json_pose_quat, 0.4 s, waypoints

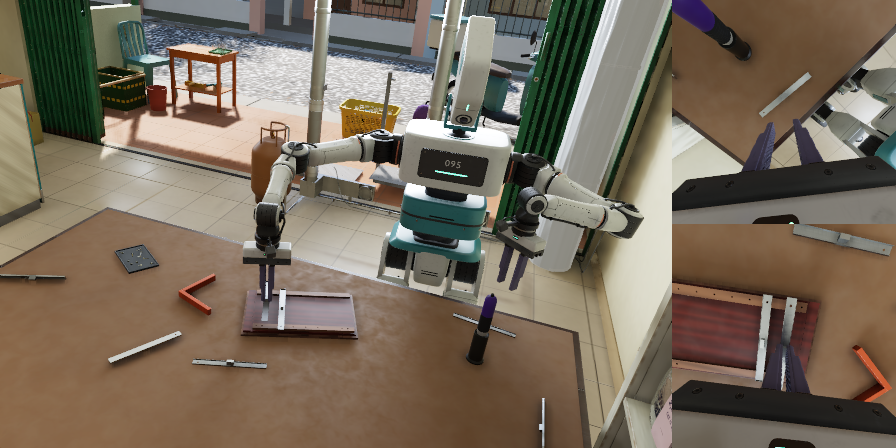R 549 -445 824, 0 2 -100, 29 -96 -2, 7. L 351 213 909, 1 -1 -100, -69 -72 0, 34. Base. Camera 1700 -43 1703, -87 -17 -46, -24 97 9
{"right": {"position": [0.549, -0.445, 0.824], "rotation": [0.008, -0.989, -0.147, -0.001], "gripper": 0.007}, "left": {"position": [0.351, 0.213, 0.909], "rotation": [0.004, 0.927, -0.374, 0.005], "gripper": 0.034}, "base": [0.000, 0.000, 0.000]}

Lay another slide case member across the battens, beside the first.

{"right": {"position": [0.550, -0.449, 0.823], "rotation": [-0.003, -0.989, -0.149, 0.001], "gripper": 0.004}, "left": {"position": [0.350, 0.214, 0.908], "rotation": [-0.001, 0.924, -0.381, -0.002]}}
